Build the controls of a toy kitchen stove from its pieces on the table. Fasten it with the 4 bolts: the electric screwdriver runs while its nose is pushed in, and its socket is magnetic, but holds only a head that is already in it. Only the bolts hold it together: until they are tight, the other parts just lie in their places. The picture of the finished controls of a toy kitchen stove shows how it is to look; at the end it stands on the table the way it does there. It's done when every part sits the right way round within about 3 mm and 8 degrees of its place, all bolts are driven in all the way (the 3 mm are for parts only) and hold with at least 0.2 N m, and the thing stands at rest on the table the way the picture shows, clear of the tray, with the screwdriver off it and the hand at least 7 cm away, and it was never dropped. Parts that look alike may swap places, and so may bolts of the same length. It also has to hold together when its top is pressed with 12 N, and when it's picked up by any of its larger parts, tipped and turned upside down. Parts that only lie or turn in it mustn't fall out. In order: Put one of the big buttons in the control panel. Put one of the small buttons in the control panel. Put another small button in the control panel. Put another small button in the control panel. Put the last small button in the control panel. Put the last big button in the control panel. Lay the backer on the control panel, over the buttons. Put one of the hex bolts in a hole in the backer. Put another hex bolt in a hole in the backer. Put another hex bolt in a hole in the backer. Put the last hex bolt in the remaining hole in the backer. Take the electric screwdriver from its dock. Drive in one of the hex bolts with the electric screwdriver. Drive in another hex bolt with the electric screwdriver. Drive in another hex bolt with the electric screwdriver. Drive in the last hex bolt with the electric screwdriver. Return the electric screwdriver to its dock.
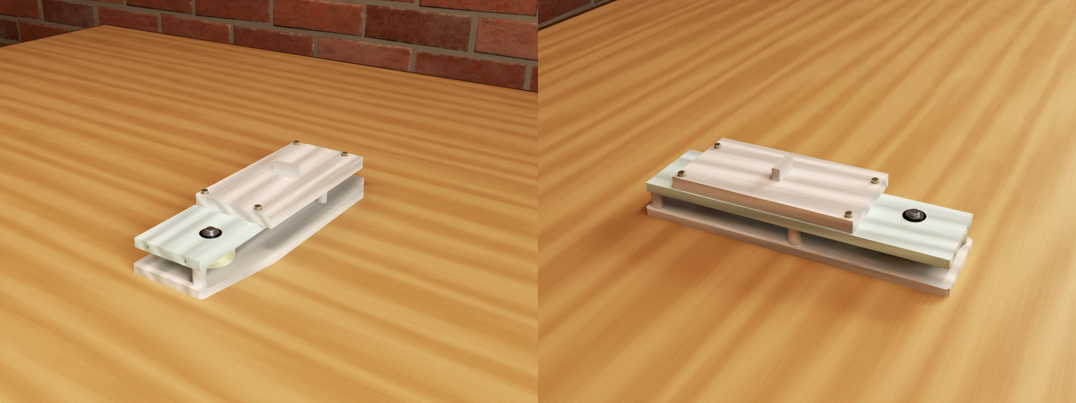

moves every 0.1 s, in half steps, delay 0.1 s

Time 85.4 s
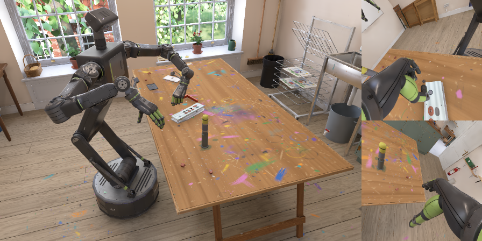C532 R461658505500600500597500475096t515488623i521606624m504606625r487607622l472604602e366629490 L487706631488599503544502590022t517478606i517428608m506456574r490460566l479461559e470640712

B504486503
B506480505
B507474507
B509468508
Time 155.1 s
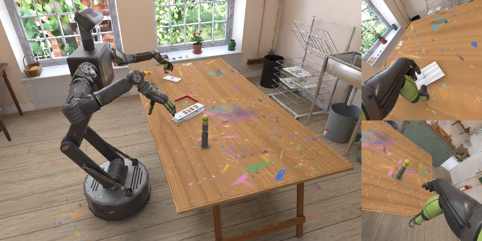C532 R472658527500600500600500501096t515488623i521606624m504606625r487607622l472604602e385629487 L469716793515598488440499420022t517478607i517428608m506457574r490460566l479461560e380665742

hold
hold
hold
hold
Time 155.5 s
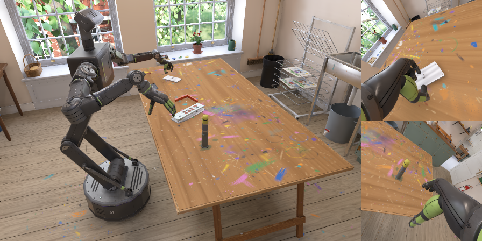C532 R472658527500600500600500501096t515488623i521606624m504606625r487607622l472604602e385629487 L469716793515598488440499420022t517478607i517428608m506457574r490460566l479461560e380665742

hold
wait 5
L498498500500498500500
L495500505498488498500
L485502510497480494500
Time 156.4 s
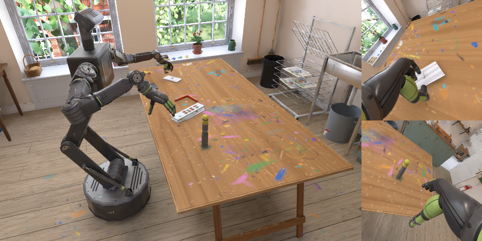C532 R472658527500600500600500501096t515488623i521606624m504606625r487607622l472604602e385629487 L469716793515598488441499419022t517478607i517428608m506457574r490460566l479461560e380665742

L458504515497474494500
L431506517499472494500
L409508516499474494500
L397510515497476494500
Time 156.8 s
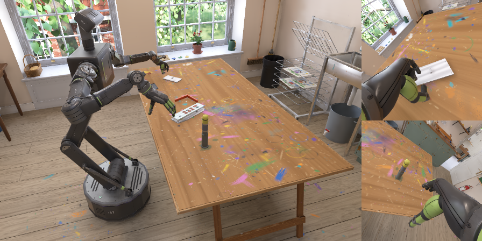C532 R472658527500600500600500501096t515488623i521606624m504606625r487607622l472604602e385629487 L459718796522597490458500409022t517478607i517428608m506457574r490460566l479461560e372667742

L395512514497478494500
L395512513499480496500
L396516511501482496500
L398520509501484496500
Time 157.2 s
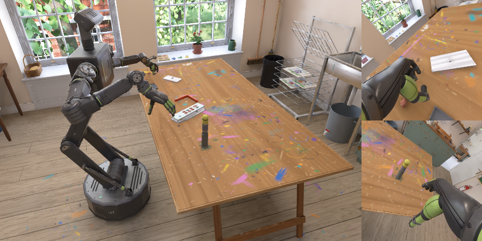C532 R472658527500600500600500501096t515488623i521606624m504606625r487607622l472604602e385629487 L437720800528596492473500404022t517478607i517428608m506457574r490460566l479461560e354670738

L402528507498486498500
L416534507498486498500
L439538504500490498500
L463536503500494498500
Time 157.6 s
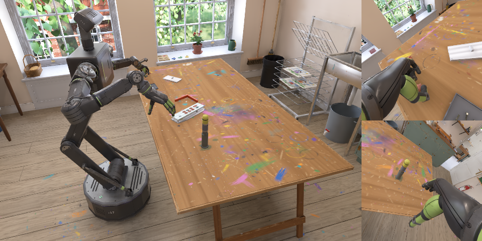C532 R472658527500600500600500501096t515488623i521606624m504606625r487607622l472604602e385629487 L417727802531595495483500401022t517478607i517428608m506457574r490460566l479461560e341674730

L482530500
L494522497
L498512500
hold
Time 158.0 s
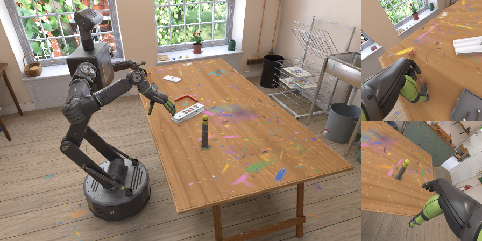C532 R472658527500600500600500501096t515488623i521606624m504606625r487607622l472604602e385629487 L413733802532595495485500401022t517478607i517428608m506457574r490460566l479461560e340676727

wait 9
L500498498
hold
hold
hold
hold
hold
hold
L500500500500498500500
L502504500500494500500e504502501
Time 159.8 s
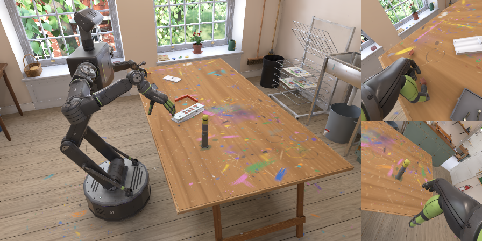C532 R472658527500600500600500501096t515488623i521606624m504606625r487607622l472604602e385629487 L413733802532595495485500401022t517478607i517428608m506457574r490460566l479461560e340676727

L502508498500490500500
L502510498500490500500
L502512498500492500500
L502510500
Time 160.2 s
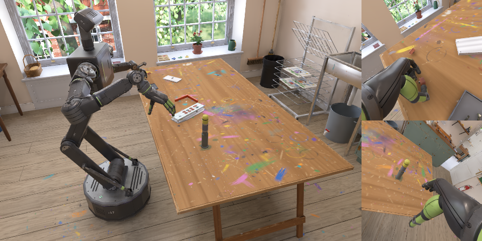C532 R472658527500600500600500501096t515488623i521606624m504606625r487607622l472604602e385629487 L414735802532595497491500400022t517478607i517428608m506457574r490460566l479461560e341678726

L500508500500498500500
L498508500
L500506498
hold
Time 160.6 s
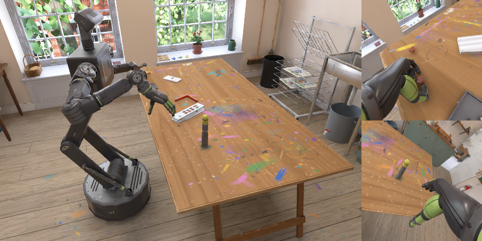C532 R472658527500600500600500501096t515488623i521606624m504606625r487607622l472604602e385629487 L414737802532595498493500400022t517478607i517428608m506457574r490460566l479461560e342679725

hold
Lt500495500i500505500
hold
Li500505500
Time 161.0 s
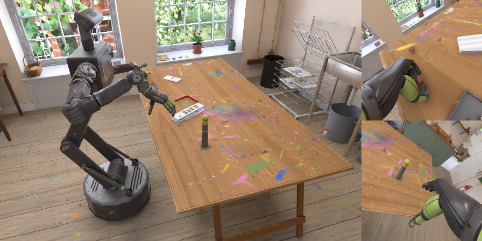C532 R472658527500600500600500501096t515488623i521606624m504606625r487607622l472604602e385629487 L414738802532595498493500400018t517476607i517430608m506457574r490460566l479461560e343679725

Lt500498500i500505500
Li501505500
Lt500498500i501505500
Lt501497500i501505500
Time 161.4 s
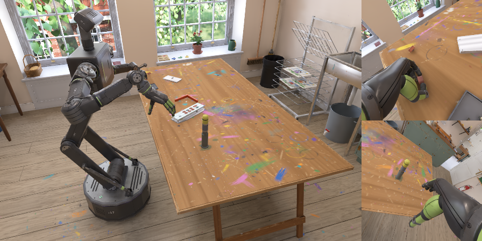C532 R472658527500600500600500501096t515488623i521606624m504606625r487607622l472604602e385629487 L414738802532595498493500400012t517473607i518436608m506457574r490460566l479461560e343679725

Lt500496500i500505500
Lt500499499i500502499l500500499
Lt500497498i501504497m500500498r500500498l500499498
Lt501493496i502507495m500500497r500500497l501500497
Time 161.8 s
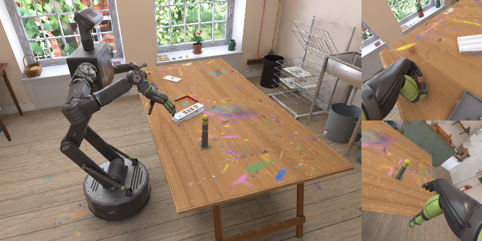C532 R472658527500600500600500501096t515488623i521606624m504606625r487607622l472604602e385629487 L414738802532595498493500400010t517472607i518439609m506457574r490460566l479461560e343679725

Lm500500497l501499497
Lt500493497i501509496m500500497r500500497
Lm500500497r500500497l500500498
Lm500500497r500500497l500500498
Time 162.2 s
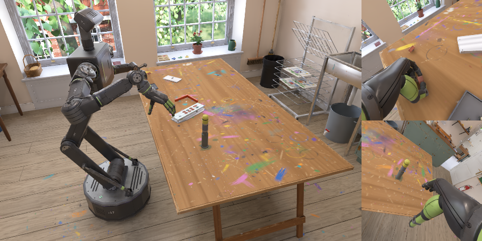C532 R472658527500600500600500501096t515488623i521606624m504606625r487607622l472604602e385629487 L414738802532595498493500400008t518470607i518438608m507457570r490460562l479460556e343679725

Lm500500497r500500497l500500498
Lm500500497r500500497l500499498
Lm500500497l500499498
Lm500500497r500499498l500499498
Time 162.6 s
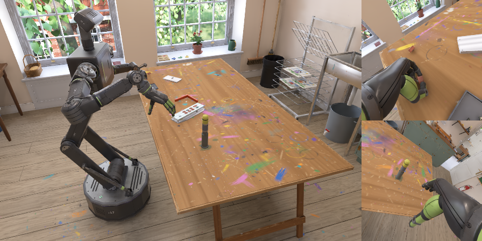C532 R472658527500600500600500501096t515488623i521606624m504606625r487607622l472604602e385629487 L414738802532595498493500400008t518470607i518438608m507456566r490460559l479460553e343679725

L500498500501500510500l500499498
L500496500503500525500m500499498
L502494498503500537500r499499499
L504494499502500545500m500499499
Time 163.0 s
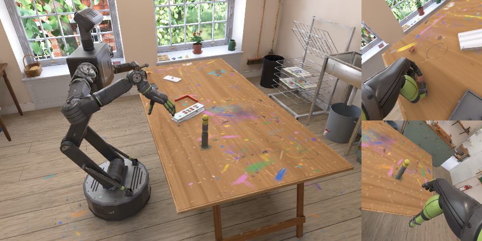C532 R472658527500600500600500501096t515488623i521606624m504606625r487607622l472604602e385629487 L414738802521598499493500400008t518470607i518438608m507456563r490459557l478458551e344679726

L504494501503500551500r499499499
L502496500505500555500r500498499
L504496501505500557500
L504498501503500557500
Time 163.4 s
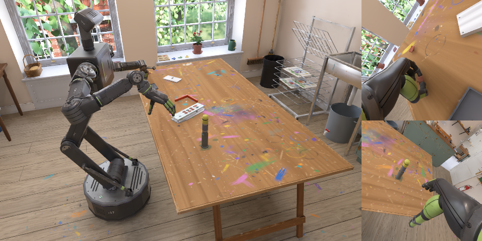C532 R472658527500600500600500501096t515488623i521606624m504606625r487607622l472604602e385629487 L413737802483598502493501400008t518470607i518438608m507455563r490457556l478458551e354676733

L502498500503500555500
L500500498503500553500
L502500498504500547500
L502502498503500541500
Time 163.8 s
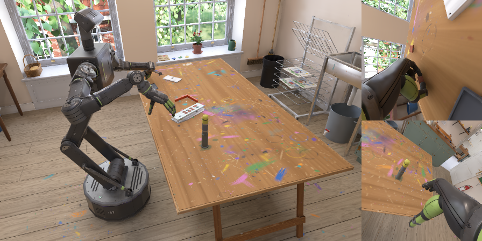C532 R472658527500600500600500501096t515488623i521606624m504606625r487607622l472604602e385629487 L412737802445584504493500400008t518470607i518438608m507455563r490457556l478458551e371673737

L500502498502500529500
hold
L498498500t500497498i501505498
Lt500501500i500499500
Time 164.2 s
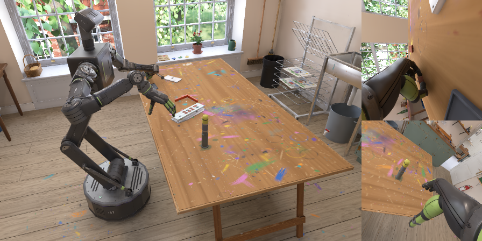C532 R472658527500600500600500501096t515488623i521606624m504606625r487607622l472604602e385629487 L412737802432573505493500400008t518470607i518438608m507455563r490457556l478458551e382674735

Lt500503501i500498500
Lt500505500i500496499
Lt499509499i499490499m500501503r500502502l500501501
Lt499506499m500501506r500503504l501503503
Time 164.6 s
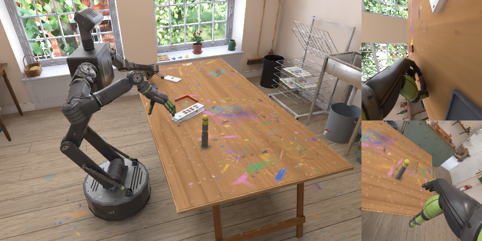C532 R472658527500600500600500501096t515488623i521606624m504606625r487607622l472604602e385629487 L412737802432574505493500400014t518474607i518435608m507455563r490457556l478458551e382674736

Li499495500r500502507l501502505
Lm500500506l500501503
L498496500499500490500m500500506r500500503l500500502
L498494500497500475500r500500502l500500502
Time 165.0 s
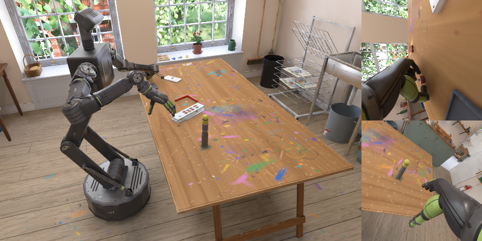C532 R472658527500600500600500501096t515488623i521606624m504606625r487607622l472604602e385629487 L412737802433574505493500400022t517479606i517428608m507456570r490459563l478461556e382674736

L496492499497500461500r500500502
L496492497496500453500r500500502l500500502e420490512
L496492497497500449500r500500502l500500502
L498492500497500447500
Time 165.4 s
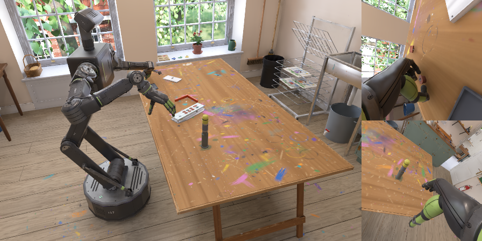C532 R472658527500600500600500501096t515488623i521606624m504606625r487607622l472604602e385629487 L412737802457590503493500400022t517479606i517428608m507456574r490460565l478461558e369673738

L496496499497500447500
L494498499497500447500
L494498499496500451500
L496498501498500457500
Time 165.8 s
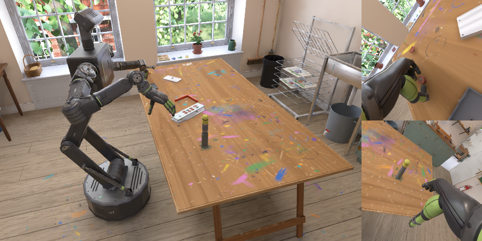C532 R472658527500600500600500501096t515488623i521606624m504606625r487607622l472604602e385629487 L413736802495600501492500400022t517479606i517428608m507456574r490460566l478461559e353674734

L496500499498500471500
hold
hold
hold
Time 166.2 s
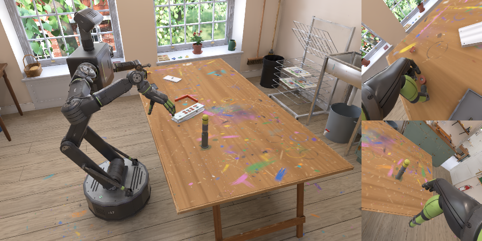C532 R472658527500600500600500501096t515488623i521606624m504606625r487607622l472604602e385629487 L413736802512599499493500400022t517479606i517428608m507456574r490460566l478461559e346676730

L500500500
hold
L500498500
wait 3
L500498500500504498500
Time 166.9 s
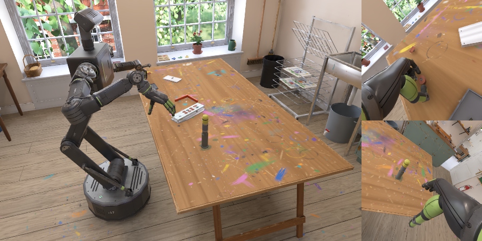C532 R472658527500600500600500501096t515488623i521606624m504606625r487607622l472604602e385629487 L413736802512599499493500400022t517479606i517428608m507456574r490460566l478461559e346676730

L502498500500510498500t500499500i500501500
L502498498500512500500t500495500i500505500
hold
L500498500i500505500
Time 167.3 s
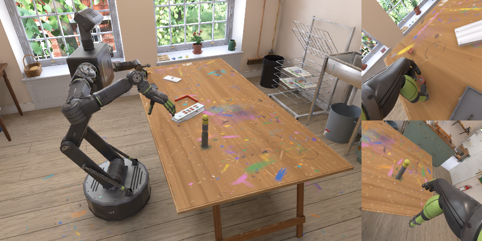C532 R472658527500600500600500501096t515488623i521606624m504606625r487607622l472604602e385629487 L414736802512599498486500401018t517476606i517431608m507456574r490460566l478461559e345675730

Li501505500
Lt501498500i501505500
Lt501498500i501505500
Lt500501500i500501500
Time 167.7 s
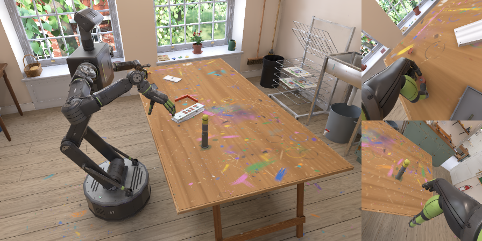C532 R472658527500600500600500501096t515488623i521606624m504606625r487607622l472604602e385629487 L414736802512599498486500401012t517473606i518436608m507456574r490460566l478461559e345675730

Lt500498499i500503498m500500499r500500499l501500499
Lm500500498r500500497l501500498
Lt500495498i501504498m500500497
Li501505498m500500497r500500497l500499498
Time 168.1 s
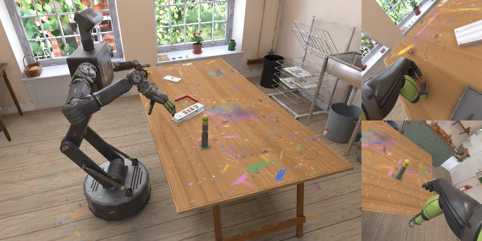C532 R472658527500600500600500501096t515488623i521606624m504606625r487607622l472604602e385629487 L414736802512599498486500401012t518473606i518437608m507456572r490460564l479461558e345675730

Lt500495498i501506498m500500497
Li501507498m500500497r500499498l500499498
Lt500495497i501508497r500499498
Lt500494497m500500498r500499498l500500498
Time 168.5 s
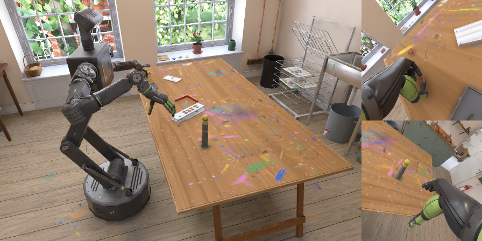C532 R472658527500600500600500501096t515488623i521606624m504606625r487607622l472604602e385629487 L414736802512599498486500401011t518472607i518436608m507456568r490459562l479460555e345675730

Lt500493497i502509496m500500498r500499498l500500498
Lr500499498
Lt500492496i502510495m500499498r500499498l500499499
Lt500491496l500499499
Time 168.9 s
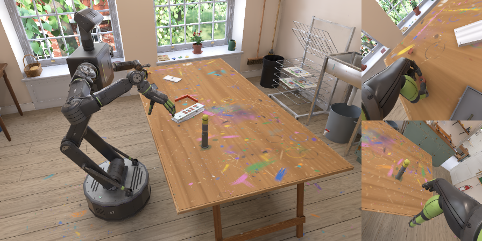C532 R472658527500600500600500501096t515488623i521606624m504606625r487607622l472604602e385629487 L414736802512599498486500401011t518472607i518436608m507456566r490458559l479460553e345675730

L500498498i501511495m500499498r500500498l500499499
L503486496t500490495
L505472491500502500500i502512495m500500498l500500499
L518458474502506502500r499499499
